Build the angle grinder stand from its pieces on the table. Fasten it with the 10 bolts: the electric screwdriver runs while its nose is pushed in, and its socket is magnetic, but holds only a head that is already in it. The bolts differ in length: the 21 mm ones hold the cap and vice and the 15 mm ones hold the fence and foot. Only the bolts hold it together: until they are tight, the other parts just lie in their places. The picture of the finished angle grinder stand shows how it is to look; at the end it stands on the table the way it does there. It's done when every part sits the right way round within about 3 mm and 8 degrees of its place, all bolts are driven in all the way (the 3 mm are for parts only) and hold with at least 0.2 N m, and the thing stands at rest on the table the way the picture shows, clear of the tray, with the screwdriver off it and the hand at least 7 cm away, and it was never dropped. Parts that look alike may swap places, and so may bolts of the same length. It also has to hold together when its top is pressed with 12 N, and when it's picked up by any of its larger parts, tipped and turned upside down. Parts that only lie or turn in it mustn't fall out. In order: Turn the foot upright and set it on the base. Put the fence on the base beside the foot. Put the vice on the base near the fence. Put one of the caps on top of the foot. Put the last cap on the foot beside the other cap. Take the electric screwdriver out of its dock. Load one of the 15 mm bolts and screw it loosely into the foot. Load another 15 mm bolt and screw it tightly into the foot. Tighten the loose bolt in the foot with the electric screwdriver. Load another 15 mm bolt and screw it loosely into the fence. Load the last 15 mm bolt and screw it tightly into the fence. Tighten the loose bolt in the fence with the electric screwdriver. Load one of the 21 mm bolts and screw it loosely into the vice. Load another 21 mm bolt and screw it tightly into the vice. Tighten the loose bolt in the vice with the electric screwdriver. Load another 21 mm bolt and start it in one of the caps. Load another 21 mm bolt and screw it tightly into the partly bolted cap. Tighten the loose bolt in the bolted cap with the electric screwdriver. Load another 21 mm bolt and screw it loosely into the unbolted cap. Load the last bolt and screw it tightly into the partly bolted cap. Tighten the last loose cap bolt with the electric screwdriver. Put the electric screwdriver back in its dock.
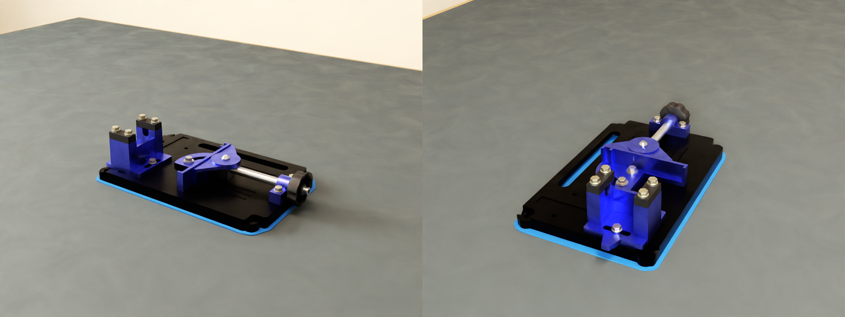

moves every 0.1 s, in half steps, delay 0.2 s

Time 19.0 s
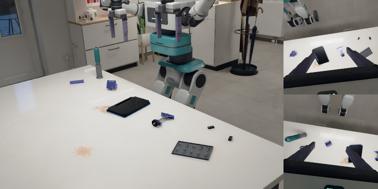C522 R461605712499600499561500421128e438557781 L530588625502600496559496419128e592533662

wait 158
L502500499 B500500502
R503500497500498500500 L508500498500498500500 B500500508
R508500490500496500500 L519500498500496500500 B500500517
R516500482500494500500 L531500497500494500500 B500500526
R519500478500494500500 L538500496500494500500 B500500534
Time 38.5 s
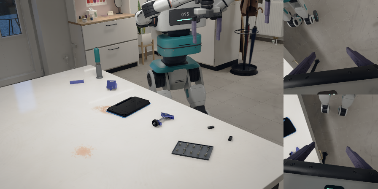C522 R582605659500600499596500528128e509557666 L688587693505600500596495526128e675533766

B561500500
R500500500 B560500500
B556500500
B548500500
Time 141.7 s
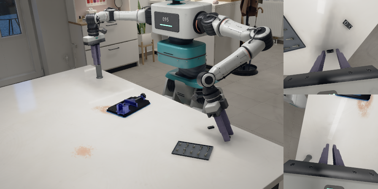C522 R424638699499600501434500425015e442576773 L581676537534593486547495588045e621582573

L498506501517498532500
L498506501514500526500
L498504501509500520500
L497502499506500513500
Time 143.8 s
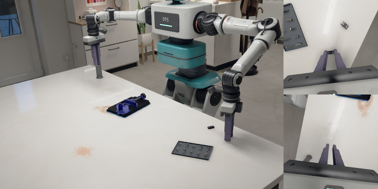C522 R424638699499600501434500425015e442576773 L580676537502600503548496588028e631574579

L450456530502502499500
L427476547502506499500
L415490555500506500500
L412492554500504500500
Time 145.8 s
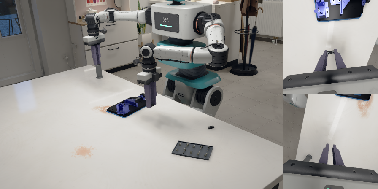C522 R424638699499600501434500425015e442576772 L499657590503600502562496579028e571594566

L414490553
L418494551498504501500
L432504543498504501500
L449516532501504502500
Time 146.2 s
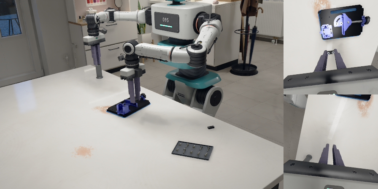C522 R424638699499600501434500425015e442576772 L480655602504600503564496576028e550595573

L473524517
L491528504
L500520500
hold
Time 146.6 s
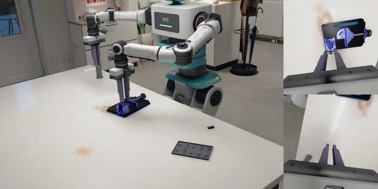C522 R424638699499600501434500425015e442576773 L468657609504600502566496575028e539596580

hold
hold
hold
hold
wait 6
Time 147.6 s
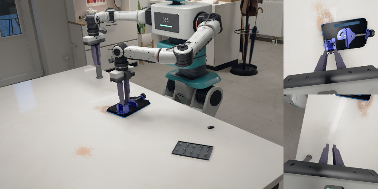C522 R424638699499600501434500425015e442576773 L468660609503600503566496575028e539597580

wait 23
L500502500
L500506500
L502508499499500498500
L502508499
L500508500
L500510500
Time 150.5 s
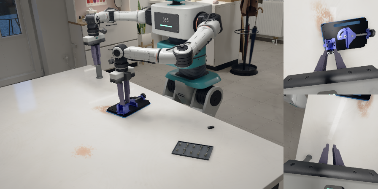C522 R424638699499600501434500425015e442576773 L469661609504600502566496575028e539597580

L502510499
L502510499
L500508500
L500508500
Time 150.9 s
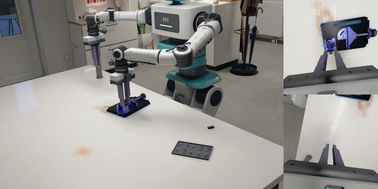C522 R424638699499600501434500425015e442576773 L469663609504600502566496575028e539598580

L500508500
L500500500
hold
hold
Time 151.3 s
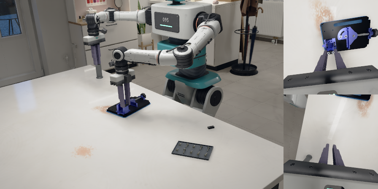C522 R424638699499600501434500425015e442576773 L469664609504600502566496575028e540598581

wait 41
L500500500500500500514
L500500500500502500511
hold
hold
hold
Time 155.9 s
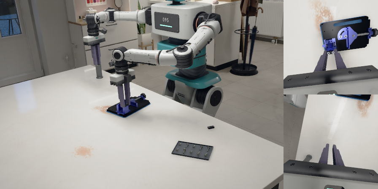C522 R424638699499600501434500425015e442576773 L469664609504600502567496574028e540598581

hold
L500498500
L500484500
L505470497
L527472487500504500500
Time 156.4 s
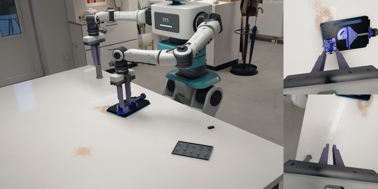C522 R424638699499600501434500425015e442576773 L469664609504600502567496574039e539598581

L553484476500508500500
L574496466502512499500
L588506462502516499504
L593510459500516500500
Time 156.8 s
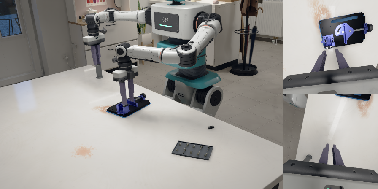C522 R424638699500600501434500425015e442576773 L475659606503600502569496572039e545596576

L595510458499516498500
L594508456501516497500
L592508455501516497500
L589508454500516500500
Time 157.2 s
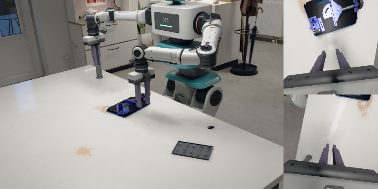C522 R424638699500600500434500425015e442576773 L495660597503600501577497563043e565596568

L590510456500516500500
L593510457501516497500
L593510459501516497500
L593508457500516500500
